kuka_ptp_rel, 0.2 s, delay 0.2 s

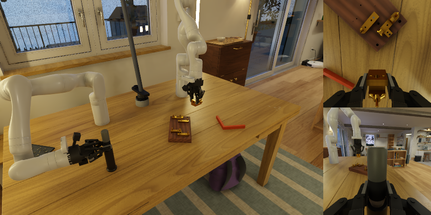R joints -60 75 -21 78 -42 97 147, 476 -444 138, 17 99 1, 99 -17 1, 31. L joints 42 21 18 118 -9 42 68, 379 161 136, 1 0 -100, -100 -7 -1, 35. Camera 1186 -616 687, -73 49 -48, 57 82 -3

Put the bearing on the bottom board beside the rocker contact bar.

R: GRIP(20.8)
L: PTP_REL {A1 0.97, A2 3.33, A3 -3.69, A4 -6.34, A5 1.87, A6 2.80, A7 4.77}
L: GRIP(25.6)
